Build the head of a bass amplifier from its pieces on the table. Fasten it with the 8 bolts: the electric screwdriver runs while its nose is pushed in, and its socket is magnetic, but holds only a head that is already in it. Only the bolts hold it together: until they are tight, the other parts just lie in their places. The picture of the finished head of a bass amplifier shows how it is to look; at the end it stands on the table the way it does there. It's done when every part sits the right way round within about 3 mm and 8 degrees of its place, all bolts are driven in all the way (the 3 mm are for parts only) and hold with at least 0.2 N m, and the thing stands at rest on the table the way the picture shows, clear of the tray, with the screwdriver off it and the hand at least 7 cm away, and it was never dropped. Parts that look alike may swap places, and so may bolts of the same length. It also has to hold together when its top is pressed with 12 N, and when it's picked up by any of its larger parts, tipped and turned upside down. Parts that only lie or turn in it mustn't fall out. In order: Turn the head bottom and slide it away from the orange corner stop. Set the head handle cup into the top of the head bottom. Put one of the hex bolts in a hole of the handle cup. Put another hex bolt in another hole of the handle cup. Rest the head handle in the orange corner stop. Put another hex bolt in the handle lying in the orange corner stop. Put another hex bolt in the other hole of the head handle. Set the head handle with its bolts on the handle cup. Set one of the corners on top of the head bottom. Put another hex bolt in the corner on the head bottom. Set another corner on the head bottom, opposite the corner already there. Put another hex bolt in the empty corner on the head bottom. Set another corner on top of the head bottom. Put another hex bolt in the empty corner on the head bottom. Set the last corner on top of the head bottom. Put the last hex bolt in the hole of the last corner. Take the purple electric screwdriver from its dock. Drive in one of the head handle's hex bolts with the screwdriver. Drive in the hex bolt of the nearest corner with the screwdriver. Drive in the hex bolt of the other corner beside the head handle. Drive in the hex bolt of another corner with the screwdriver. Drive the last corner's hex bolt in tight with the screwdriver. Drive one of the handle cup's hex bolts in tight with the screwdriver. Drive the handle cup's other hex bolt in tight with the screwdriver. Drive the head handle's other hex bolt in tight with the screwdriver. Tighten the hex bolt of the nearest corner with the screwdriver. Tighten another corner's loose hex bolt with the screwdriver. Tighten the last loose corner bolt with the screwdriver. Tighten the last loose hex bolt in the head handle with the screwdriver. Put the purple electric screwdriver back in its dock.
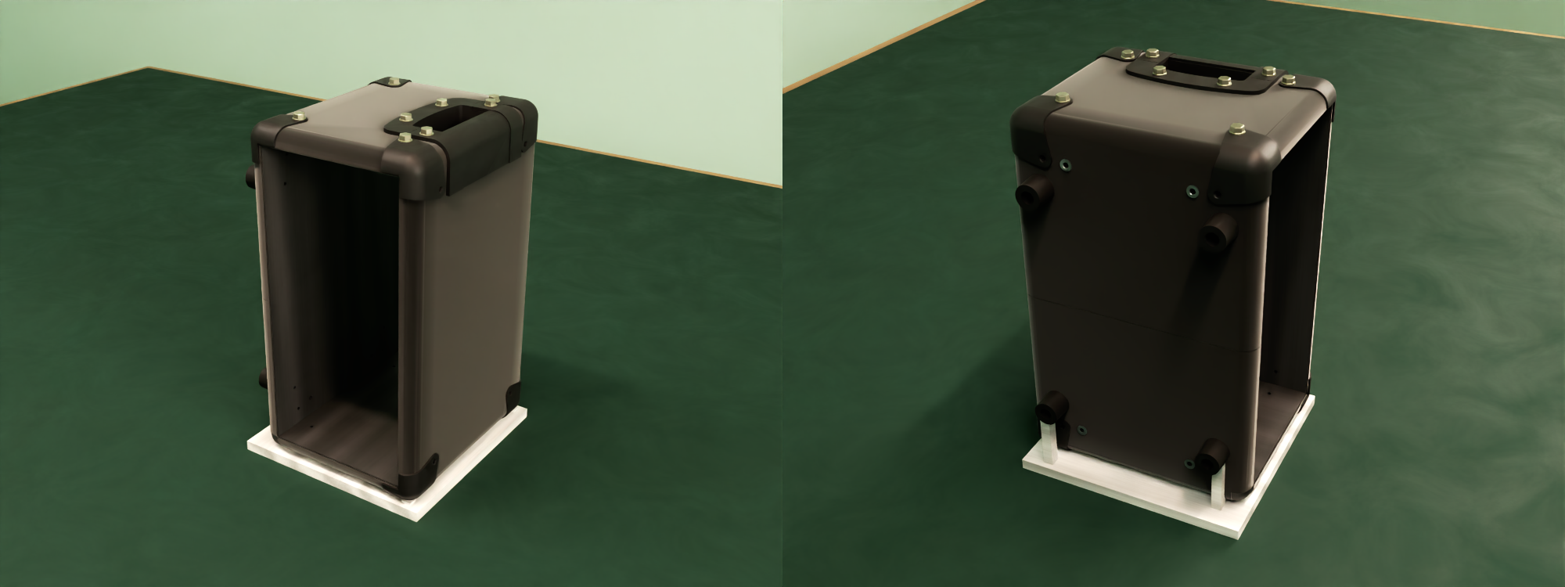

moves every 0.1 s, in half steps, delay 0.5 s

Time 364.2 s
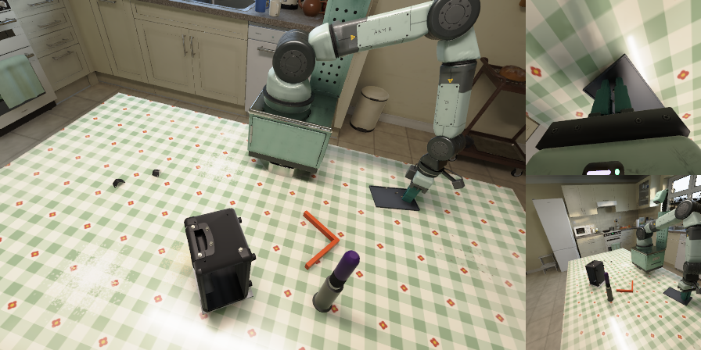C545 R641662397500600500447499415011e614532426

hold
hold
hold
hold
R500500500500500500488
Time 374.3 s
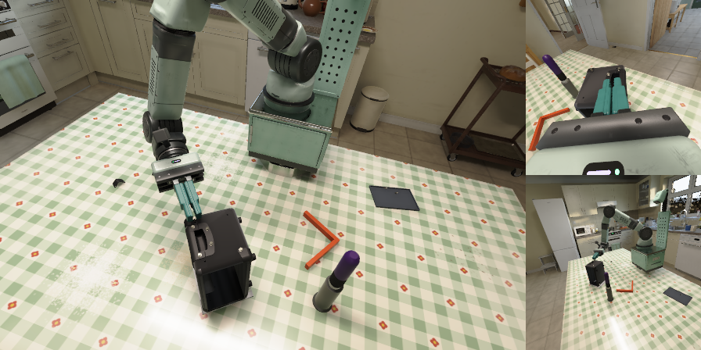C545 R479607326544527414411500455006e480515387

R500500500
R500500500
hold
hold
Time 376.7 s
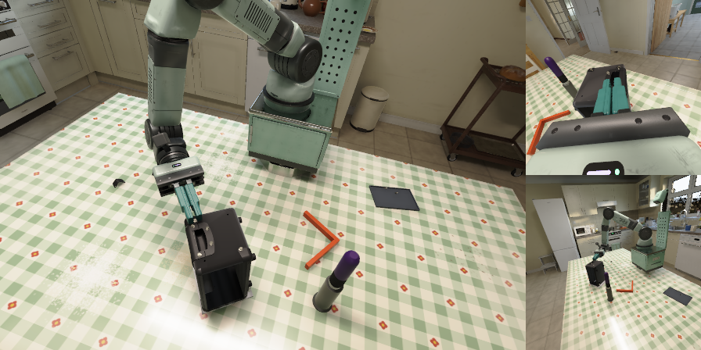C545 R479609326545521413411502455006e475519389

hold
hold
R500500500500500500500
Re493500507
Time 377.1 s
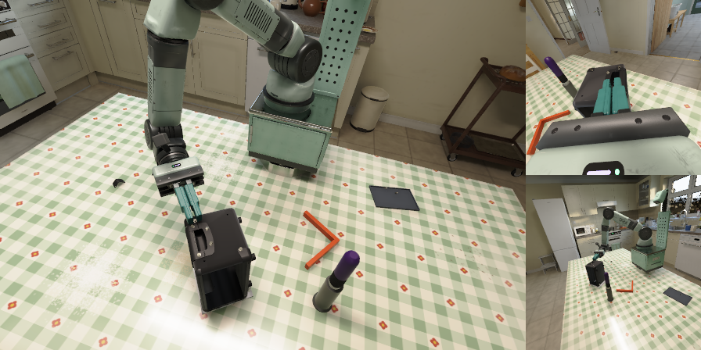C545 R479609326545521413411502455006e475519389

hold
hold
hold
hold
hold
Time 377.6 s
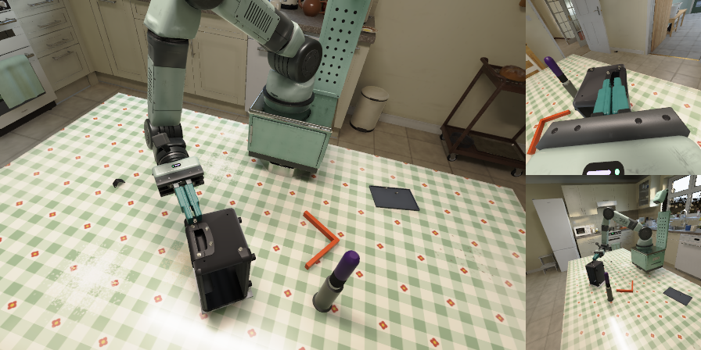C545 R479609326545522413411502454006e475519389

R500500500498500500514
R500500500498500500505
R500500500500500500500
hold
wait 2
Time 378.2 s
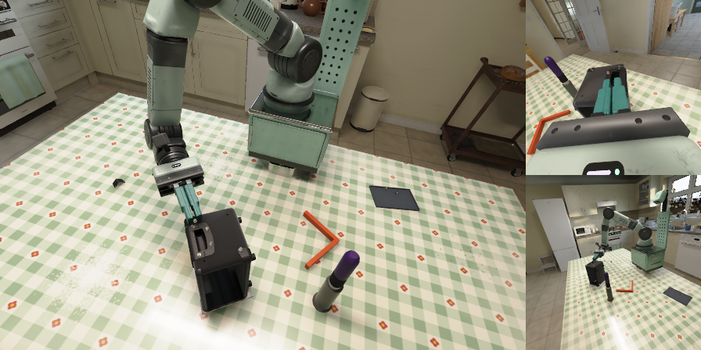C545 R479609326545522413411502454006e474519390

hold
hold
hold
hold
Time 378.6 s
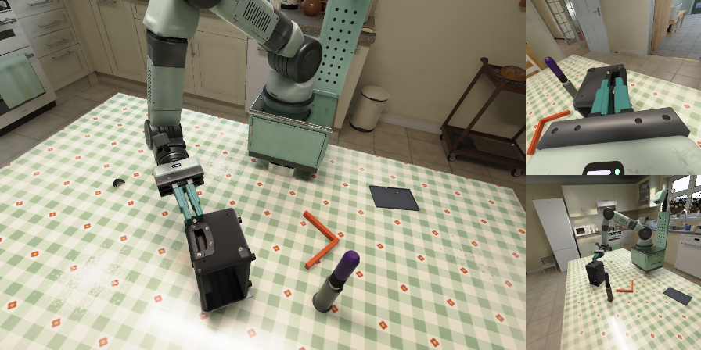C545 R479609326545521413411502454011e474519390

hold
hold
hold
hold
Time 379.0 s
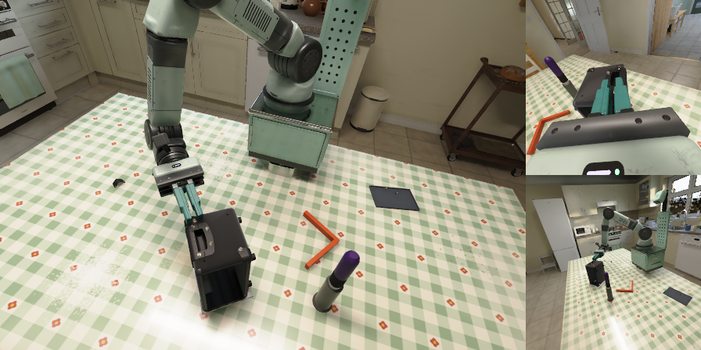C545 R479609326545521413411502454011e474519390

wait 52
R500498502
R497486508
R494474513
R487466521500500502500
R480468528501498504506
R470480547508496515500
R459496565513494526512
R450514578518490535500
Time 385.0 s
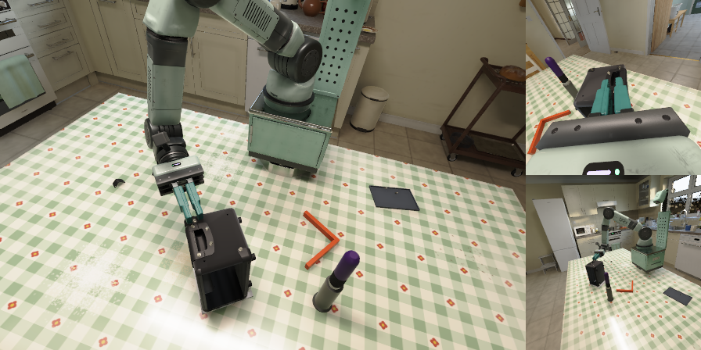C545 R478608327545521413411502454011e474518391

R445530582519486539507
R445538584519484539500
R447544580521482539506
R445548584523480539500
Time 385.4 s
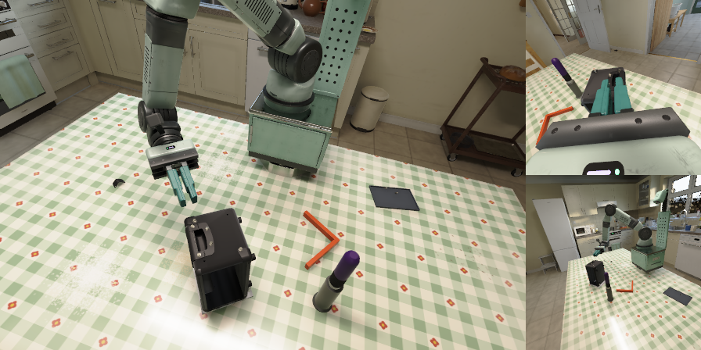C545 R474602334545526414412499453016e476511396

R443548581521480537507
R443550581523478537500
R446552578524476535503
R443554579526474534500e490520485
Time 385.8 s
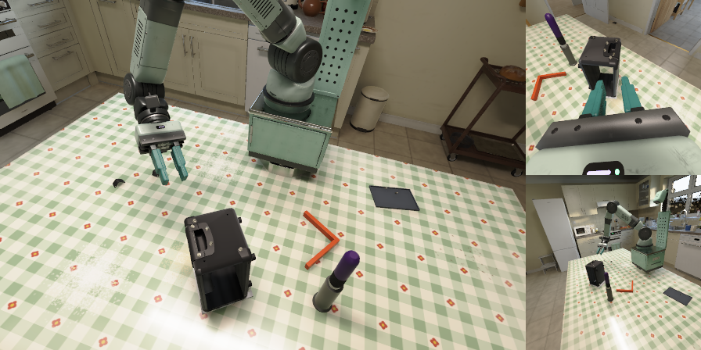C545 R463607351542548423419482445030e476507401

R441556579526474532500
R446558578524472531500
R446562578526472530500
R448564578529470528500
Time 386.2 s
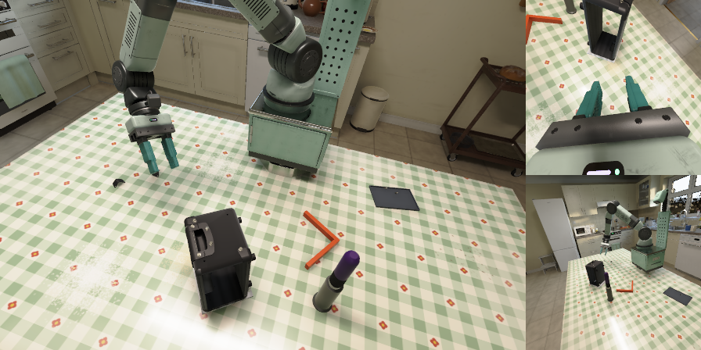C545 R451617369536570439435472430043e475507402

R448564574529470526500
R451566568527470524500
R456566559527472522500
R466564546524476517500
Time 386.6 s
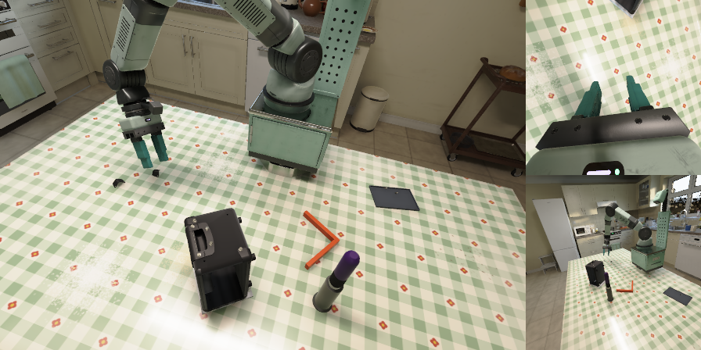C545 R439629386527587459458473414046e471512400

R478562533521480513500
R488550519513488508500e490544481
R493538507
R498520502
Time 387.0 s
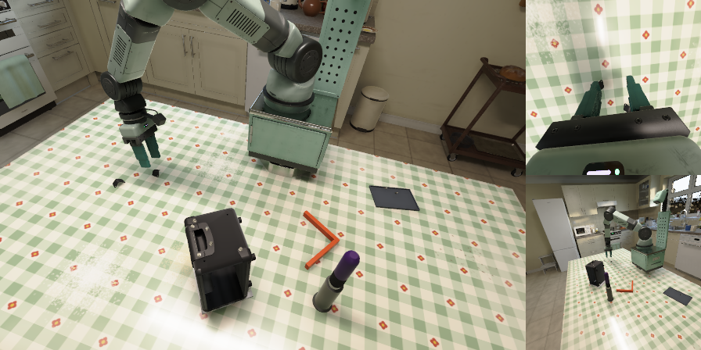C545 R428643402516597483483486403046e466521397

hold
R500500500
hold
hold
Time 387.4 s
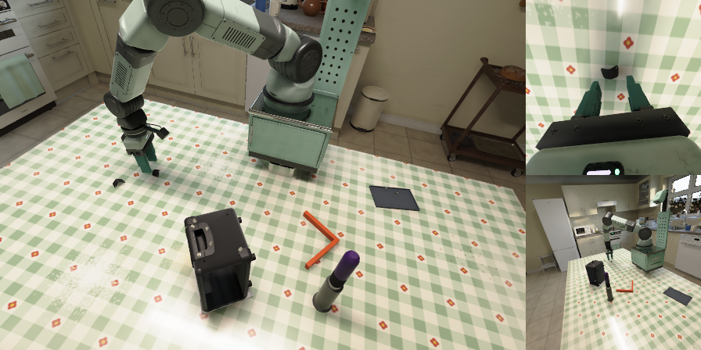C545 R422655409508600499498499400046e463531392

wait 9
R500506500
R500518502
R500528502
R500524502
hold
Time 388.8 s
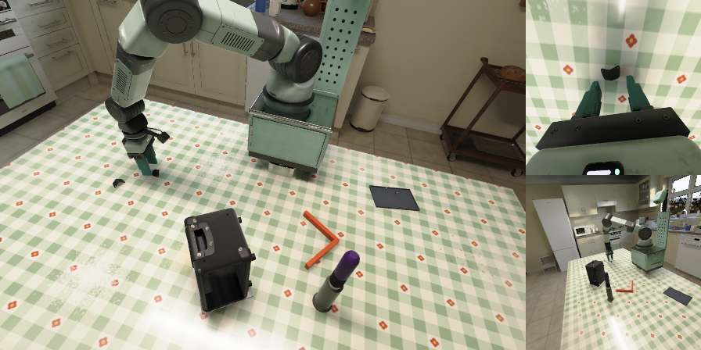C545 R422658410507600499498499400046e462533392

hold
hold
hold
hold
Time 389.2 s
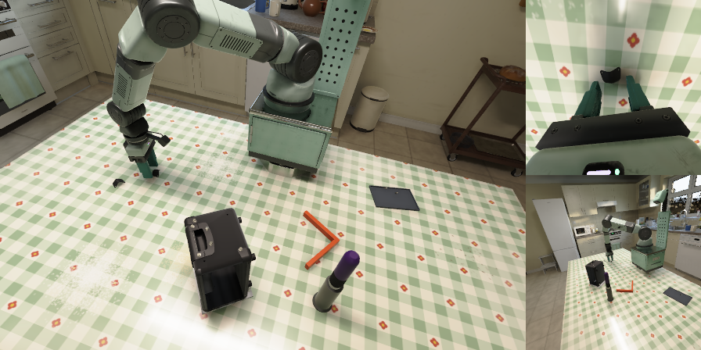C545 R422662410507600499498499400046e461536392

hold
hold
R500504500
R500508500
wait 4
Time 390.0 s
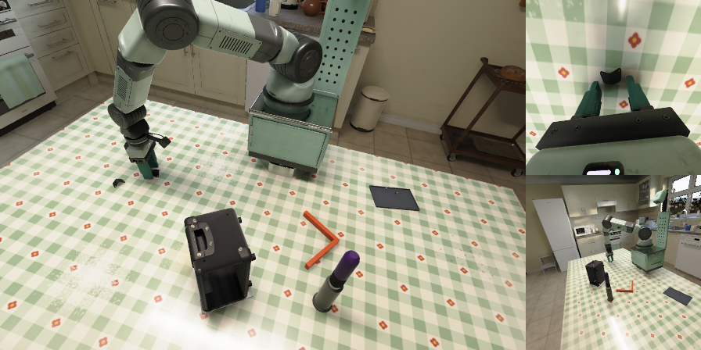C545 R422663410507600499498499400046e460537393

hold
hold
R498504500500500500496
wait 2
R500504500500500500496
hold
R500504500500500500496
hold
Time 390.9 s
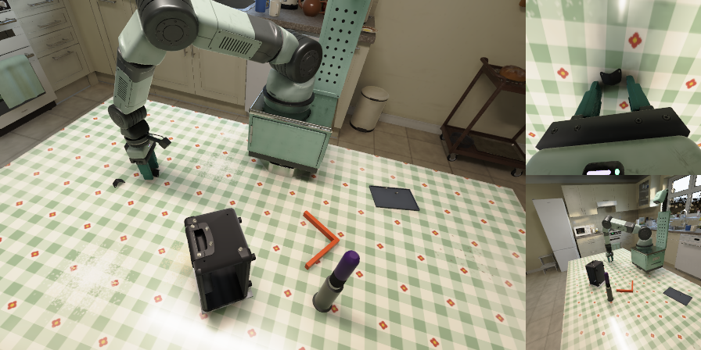C545 R422663410507600499498499400044e460537393

R500504500500500500496
hold
R500504500500500500496
hold
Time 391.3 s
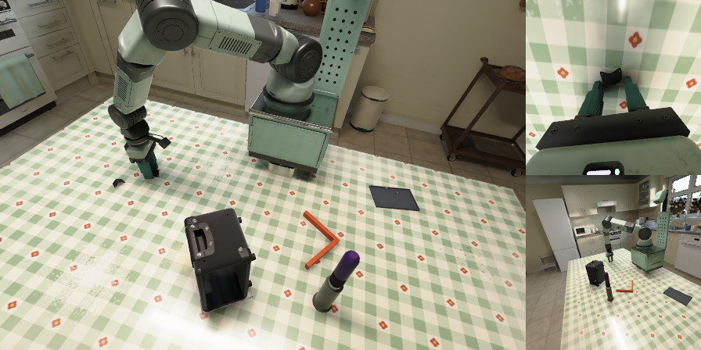C545 R421663410507600499498499400036e460537393

hold
hold
R500504500500500500496
hold
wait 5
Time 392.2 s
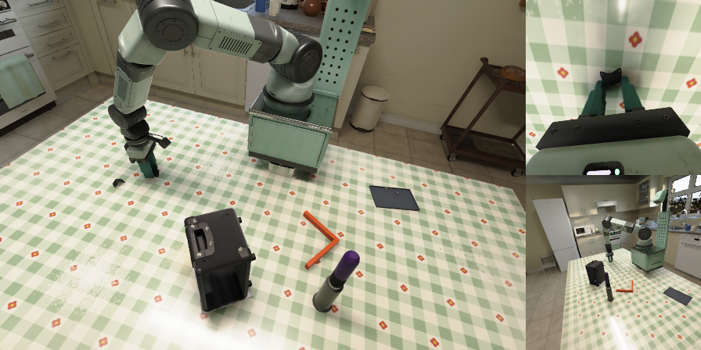C545 R421663410507600499498499400031e460537393

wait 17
R504490501500498498500
R508474501499496496500
R512460502497488492500
R520456505494478483500
R529452506493468475500
R541450507492462471500
R550448506490456466500
R554448507491452463500
R556448507493450461500
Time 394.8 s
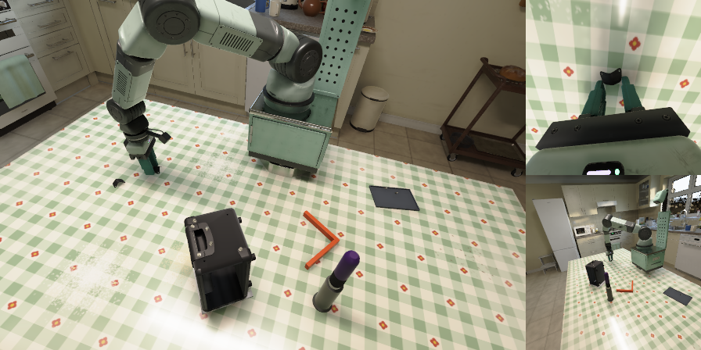C545 R423658410510599499502498400031e461534393

R560452508495448461500
R564456506497446463500
R564462504498446466500
R564466500500446468500
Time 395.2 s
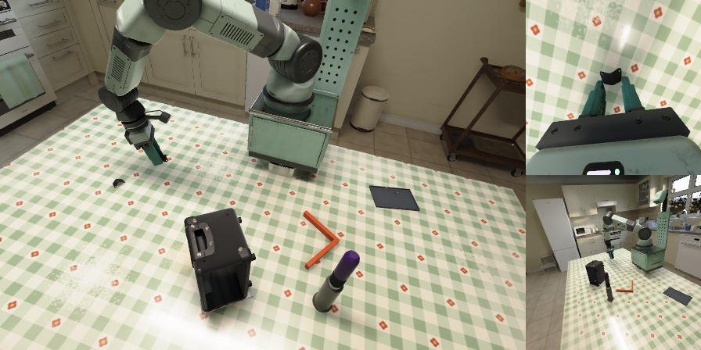C545 R431648411530595498528489405031e462528397

R565466496502446468500
R564466490504444470500e542494455
R562466486504444472500
R562466486505444474500
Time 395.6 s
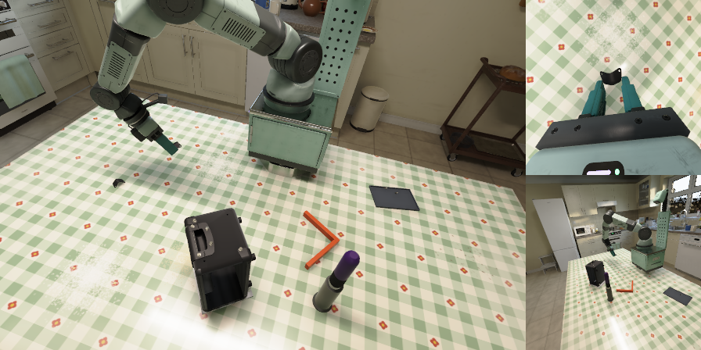C545 R444638413554584511557473422031e464526396

R558466485505442476500
R557468481505440478500
R551470476506442483500
R552472474506442485500
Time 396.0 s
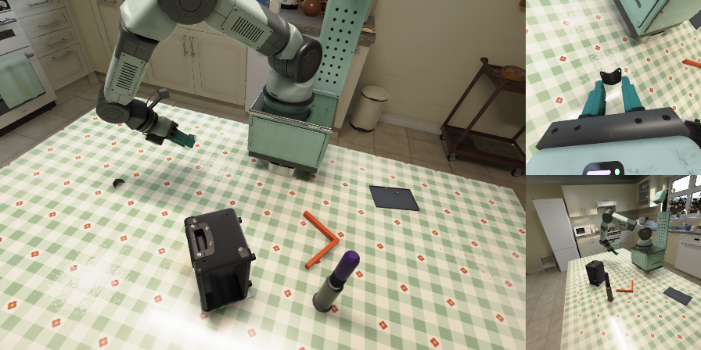C545 R458630412562570536575459449031e470524389

R554474473504440484500
R550476470504440484500e586480473
R545476467506440487500
R539476465505438489500
